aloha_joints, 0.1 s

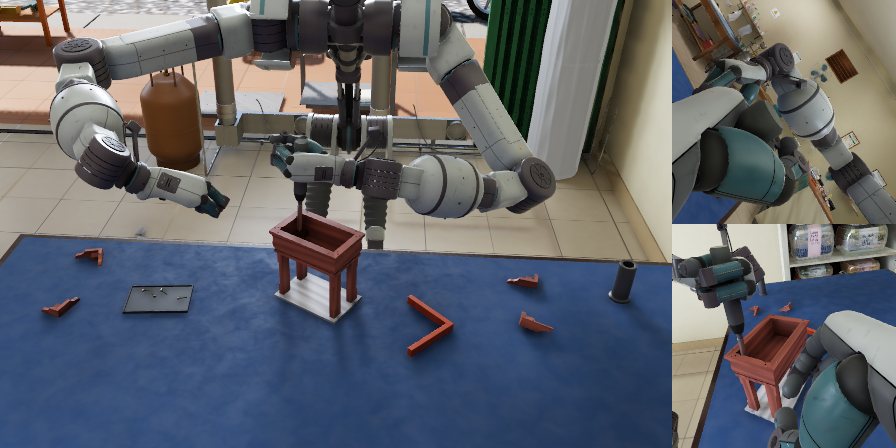R joints 110 62 -87 92 139 -78 -36, 628 -261 1012, -56 24 -80, 34 94 5, 3, tips 24 41 133, 27 75 135, 8 54 93. L joints 65 36 -50 119 124 -34 29, 499 -132 1105, -66 -74 9, -75 66 -4, 0, tips 48 -80 126, 30 -52 80, 8 -50 80. Torso joints 435. Base. Camera 1868 103 1803, -83 -6 -55, -7 100 0
[1.131, 0.622, -0.878, 2.082, 2.168, -0.600, 0.509, 0.00, 0.048, -0.080, 0.126, 0.030, -0.052, 0.080, 0.008, -0.050, 0.080, 1.918, 1.077, -1.527, 1.598, 2.424, -1.362, -0.631, 0.02, 0.024, 0.041, 0.133, 0.027, 0.075, 0.135, 0.008, 0.054, 0.093, 0.435, 0.000, 0.000, 0.000]

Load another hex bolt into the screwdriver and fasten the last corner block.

[1.122, 0.619, -0.880, 2.079, 2.166, -0.601, 0.502, 0.00, 0.044, -0.090, 0.118, 0.032, -0.056, 0.069, 0.007, -0.051, 0.077, 1.918, 1.077, -1.527, 1.597, 2.425, -1.363, -0.631, 0.02, 0.024, 0.041, 0.133, 0.027, 0.075, 0.135, 0.008, 0.054, 0.092, 0.435, 0.000, 0.000, 0.000]
